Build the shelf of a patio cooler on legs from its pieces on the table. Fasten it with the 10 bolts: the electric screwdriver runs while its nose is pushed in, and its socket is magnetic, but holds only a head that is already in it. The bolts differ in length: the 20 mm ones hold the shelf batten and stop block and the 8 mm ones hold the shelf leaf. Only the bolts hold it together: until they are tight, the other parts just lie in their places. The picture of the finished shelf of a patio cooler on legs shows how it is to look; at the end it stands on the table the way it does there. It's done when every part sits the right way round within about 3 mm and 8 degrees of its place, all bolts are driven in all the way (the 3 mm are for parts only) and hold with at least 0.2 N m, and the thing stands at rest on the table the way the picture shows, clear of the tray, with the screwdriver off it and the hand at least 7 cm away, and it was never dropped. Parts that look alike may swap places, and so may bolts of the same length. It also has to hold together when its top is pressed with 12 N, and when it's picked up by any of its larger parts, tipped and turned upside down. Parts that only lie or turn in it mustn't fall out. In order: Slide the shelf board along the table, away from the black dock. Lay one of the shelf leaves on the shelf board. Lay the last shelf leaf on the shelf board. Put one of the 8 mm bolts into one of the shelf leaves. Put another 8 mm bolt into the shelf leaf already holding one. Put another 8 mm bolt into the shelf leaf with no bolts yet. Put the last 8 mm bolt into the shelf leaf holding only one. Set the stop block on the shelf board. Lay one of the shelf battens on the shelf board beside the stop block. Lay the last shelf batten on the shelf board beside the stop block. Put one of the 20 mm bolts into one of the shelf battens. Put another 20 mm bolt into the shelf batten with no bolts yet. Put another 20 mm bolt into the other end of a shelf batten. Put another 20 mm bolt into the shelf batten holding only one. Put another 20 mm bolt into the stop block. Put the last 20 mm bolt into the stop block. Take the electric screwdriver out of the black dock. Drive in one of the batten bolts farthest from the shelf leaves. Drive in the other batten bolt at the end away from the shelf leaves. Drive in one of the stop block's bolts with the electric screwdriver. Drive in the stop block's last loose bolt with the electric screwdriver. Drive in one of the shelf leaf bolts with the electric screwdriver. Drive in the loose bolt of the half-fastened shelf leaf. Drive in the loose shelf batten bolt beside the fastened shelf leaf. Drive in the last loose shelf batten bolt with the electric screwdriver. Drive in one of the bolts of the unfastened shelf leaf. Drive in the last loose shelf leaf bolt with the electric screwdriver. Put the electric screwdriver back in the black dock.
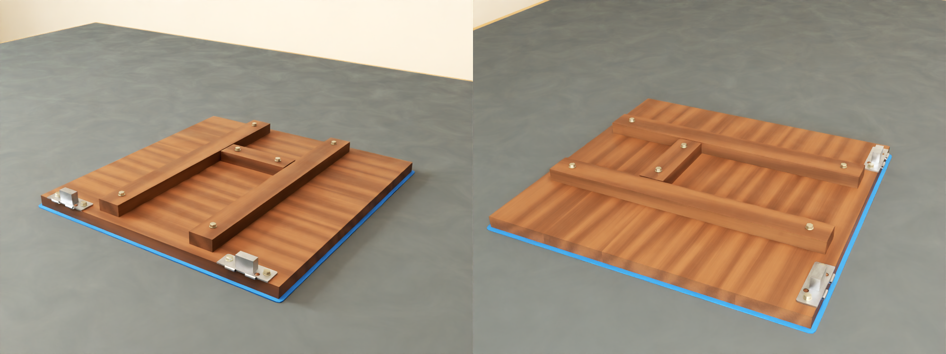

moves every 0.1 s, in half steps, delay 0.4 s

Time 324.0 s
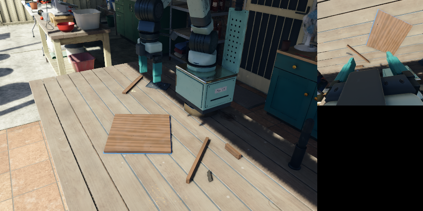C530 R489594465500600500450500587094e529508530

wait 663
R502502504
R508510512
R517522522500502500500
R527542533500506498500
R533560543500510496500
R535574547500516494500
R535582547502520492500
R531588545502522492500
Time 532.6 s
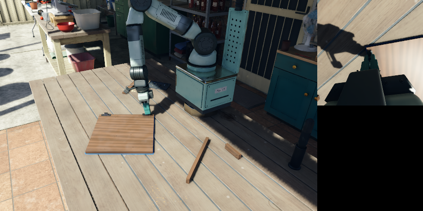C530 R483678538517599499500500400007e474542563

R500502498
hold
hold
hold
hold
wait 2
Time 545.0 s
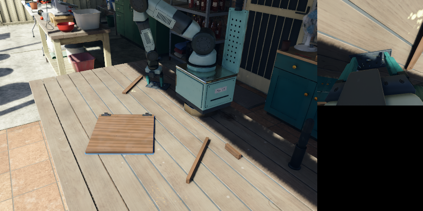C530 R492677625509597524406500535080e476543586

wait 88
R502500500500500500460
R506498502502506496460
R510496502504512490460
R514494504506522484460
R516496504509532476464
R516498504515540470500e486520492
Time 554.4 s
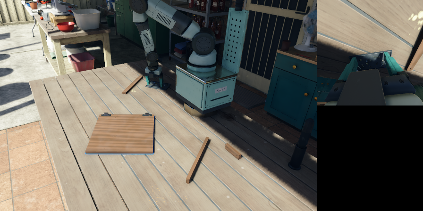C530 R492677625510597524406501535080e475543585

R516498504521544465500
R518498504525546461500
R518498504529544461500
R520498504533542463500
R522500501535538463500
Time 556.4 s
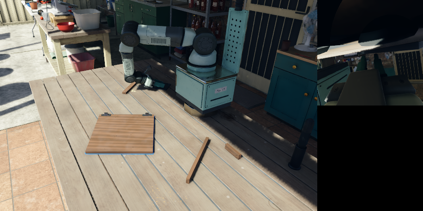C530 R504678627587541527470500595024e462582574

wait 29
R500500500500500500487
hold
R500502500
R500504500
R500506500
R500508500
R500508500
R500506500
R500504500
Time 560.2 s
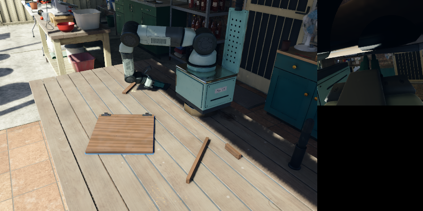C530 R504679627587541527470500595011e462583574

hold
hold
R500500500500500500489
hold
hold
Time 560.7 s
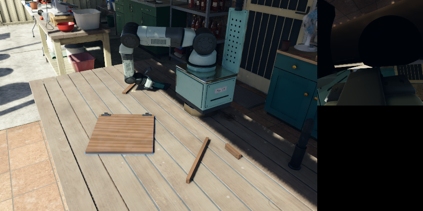C530 R504680627587541527470500595011e462584575

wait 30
R500494500
R498480500
R492464492500500502500
R481452474500500504500
R467452455500500510500
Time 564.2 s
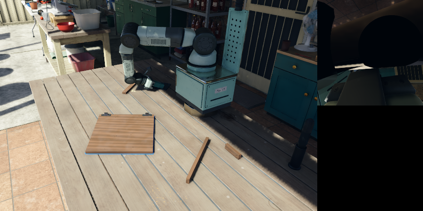C530 R504680627587541527470500595006e462583574

R450462435498502518500
R440476423497504524500
R436486416497504532500
R436490414497506538500
R432492410495506540500
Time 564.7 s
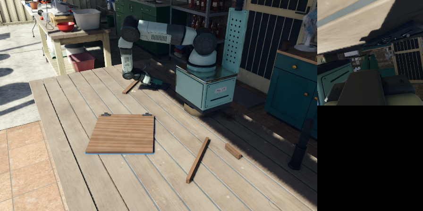C530 R499670621585545528470498595006e463569568

R428492406493508542500
R428494406493508542500
R428496408493508542500
R430500406493508542500
R434500408491510542500
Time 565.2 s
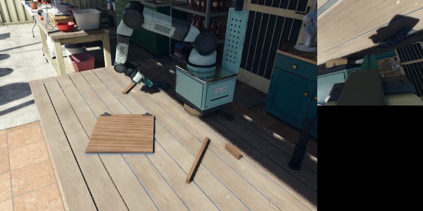C530 R483667601570568523475493596006e468554560

R432502406491510542500
R430502406491510542500
R430504406489510542500
R430506408489510540500
R428508410489508538500
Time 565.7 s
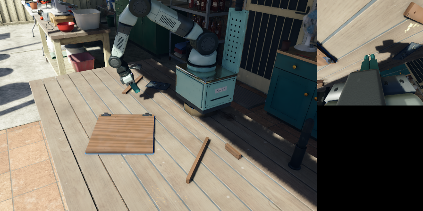C530 R465666576541590515485491598006e476541552

R430512412491508534500
R436520420493506526500
R446530431494504516500
R463538455496502510500
R481538476
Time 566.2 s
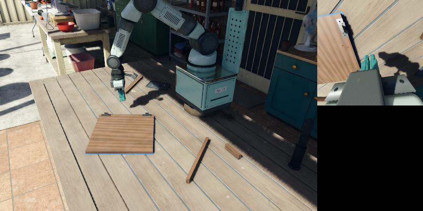C530 R444667550503600503497497600006e481537544

R494532494
R498522500
R500514502
R500508502
R500504500
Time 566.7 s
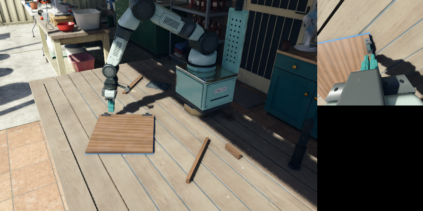C530 R434676537492600500500500600006e477546539

R500504500
hold
hold
hold
hold
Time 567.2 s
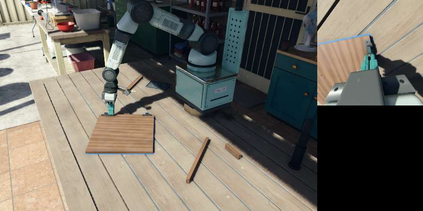C530 R434678537492600500500500600006e476547539

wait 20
R500502500
hold
hold
R502502500
hold
hold
R500502500
hold
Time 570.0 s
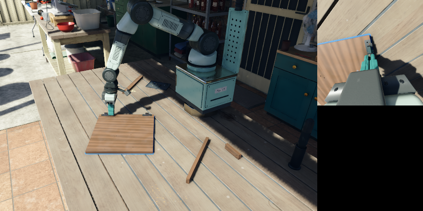C530 R434679537492600500500500600006e476548539

R500504500
R500504500
R500504500
hold
hold
R500500500500500500514
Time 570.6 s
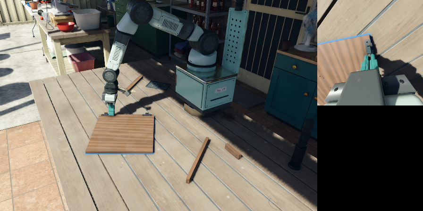C530 R434680537492600500500500600006e476549539

R500500500500500500505
hold
hold
hold
hold
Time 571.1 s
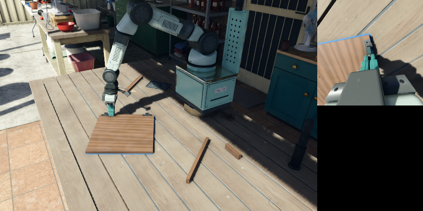C530 R434680537492600500500500600015e476549539

hold
hold
hold
hold
hold
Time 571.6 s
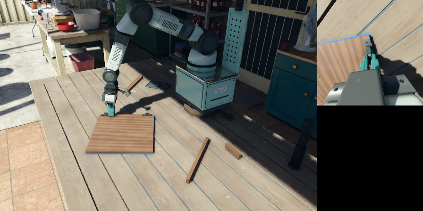C530 R434680537492600500500500600011e476549539

hold
hold
hold
hold
hold
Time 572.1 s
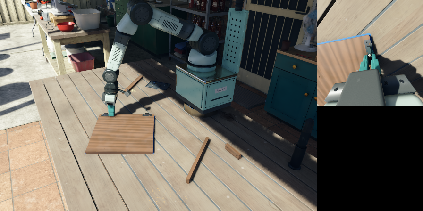C530 R434680537492600500500500600011e476549539

hold
hold
hold
hold
hold
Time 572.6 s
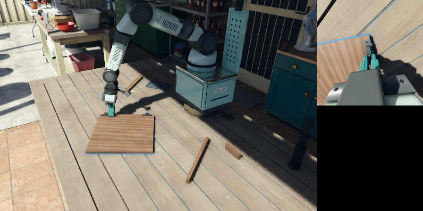C530 R434680537492600500500500600011e476549539

hold
hold
hold
hold
hold
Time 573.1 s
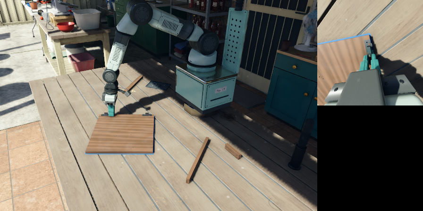C530 R434680537492600500500500600011e476549539

hold
hold
hold
hold
hold
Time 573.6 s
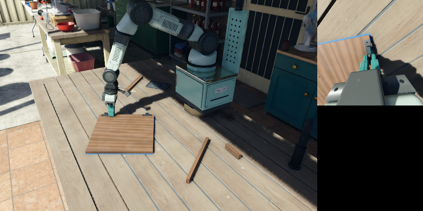C530 R434680537492600500500500600011e476549539

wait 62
R500494500
R500478500
R500460512498502500513
R501450532498508502500
R503454558494518506500
R508466582490532510500
R512478598484546514500
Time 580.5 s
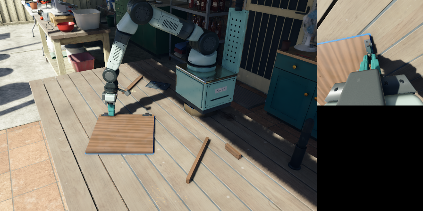C530 R434677537492600500500500600011e477545540

R514488600478554517500
R516494590476556515500
R518494588474556515500
R522494581472554513500
R522494579470554513500
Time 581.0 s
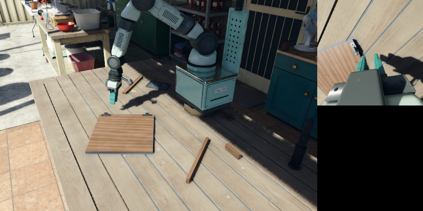C530 R436668556482598494527510596024e479535566

R524494577468552511500
R528496579464554511500
R532498581460556509500
R534498579458554509500
R538498579458550507500
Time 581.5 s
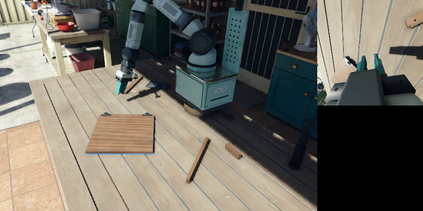C530 R442666578465592484566536566024e491539613

R542500581456550507500
R544500575454548505500
R550500575450548503500
R552500571448544503500
R556502569448542501500
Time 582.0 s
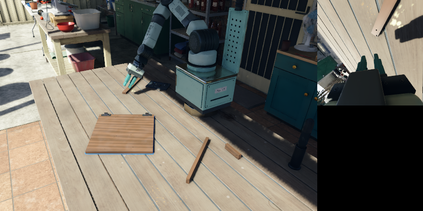C530 R451665598448581474582557512024e526557649

R556504567446540499500
R556504563444538499500
R562506563442538497500
R565506560444534497500
R571508560444530497500
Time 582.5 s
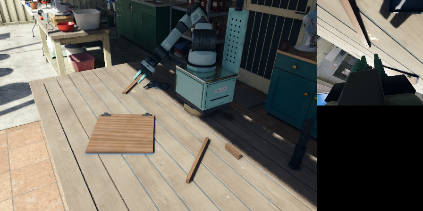C530 R464665617433565465573550454024e564574657

R577518558450524497500
R571528550462516497500
R551538535478510499500
R526542519488504498500
R510534510
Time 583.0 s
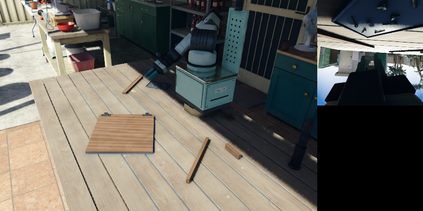C530 R480667632423548459555518418024e581579655

R502522504
R500514500
R500510500
hold
hold
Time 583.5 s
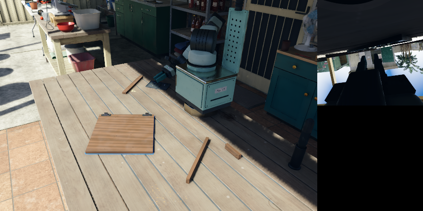C530 R491676640420541456548500412024e584585654

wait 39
R500500500500500500489
hold
R502502500
R502504500
R500508500
R500508500
R500508500
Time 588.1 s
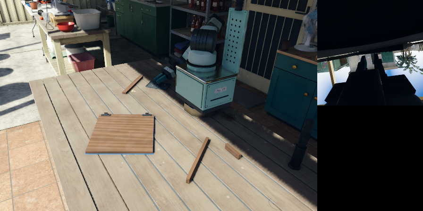C530 R491678640420541456548500412024e583586654

R500506502
R500504500
R500502500
hold
R500500500500500500487
